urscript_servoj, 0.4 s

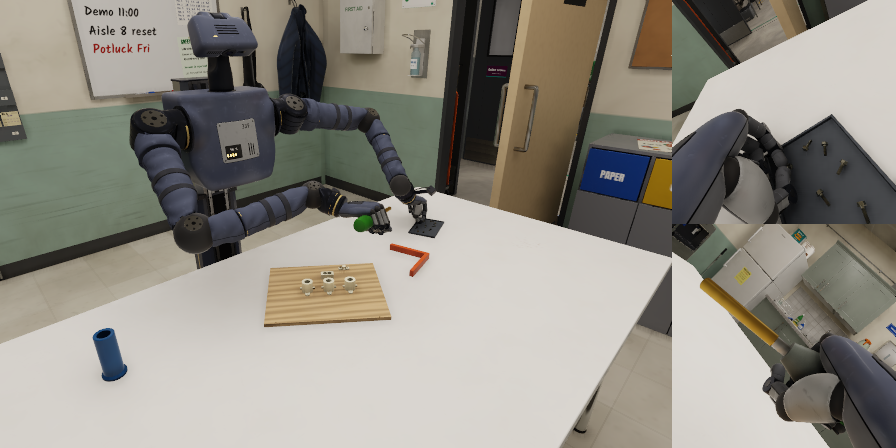R joints 55 11 -77 98 -8 -59 58, 584 130 161, 58 17 -80, 66 48 58, 0, tips 36 62 104, 19 34 73, 5 33 73, -9 28 69, -21 28 68. L joints 50 79 -87 99 37 -83 148, 381 593 -2, 13 15 -98, 28 -95 -11, 0, tips 18 -40 105, 19 -54 107, 6 -44 66, -10 -42 60, -21 -40 54. Torso joints 667. Camera 1186 -616 624, -66 63 -41, 69 73 0
servoj([0.9585, 0.1847, -1.3452, 1.7027, -0.1427, -1.0326, 1.0175]) # right
rq_move(255) # right
set_thumb([0.036, 0.062, 0.104]) # right
set_index([0.019, 0.034, 0.073]) # right
set_middle([0.005, 0.033, 0.073]) # right
set_ring([-0.009, 0.028, 0.069]) # right
set_little([-0.021, 0.028, 0.068]) # right
servoj([0.8640, 1.3848, -1.5164, 1.7286, 0.6480, -1.4410, 2.5816]) # left
rq_move(255) # left
set_thumb([0.018, -0.040, 0.105]) # left
set_index([0.019, -0.054, 0.107]) # left
set_middle([0.006, -0.044, 0.066]) # left
set_ring([-0.010, -0.042, 0.060]) # left
set_little([-0.021, -0.040, 0.054]) # left
set_torso([0.667])

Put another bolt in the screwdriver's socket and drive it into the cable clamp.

servoj([0.9618, 0.1848, -1.3444, 1.7068, -0.1347, -1.0388, 1.0126]) # right
set_thumb([0.034, 0.065, 0.102]) # right
set_index([0.021, 0.044, 0.057]) # right
set_middle([0.004, 0.045, 0.055]) # right
set_ring([-0.011, 0.044, 0.055]) # right
set_little([-0.021, 0.039, 0.044]) # right
servoj([0.8672, 1.3937, -1.5121, 1.7419, 0.6506, -1.4500, 2.5778]) # left
set_index([0.019, -0.053, 0.106]) # left
set_ring([-0.010, -0.041, 0.060]) # left
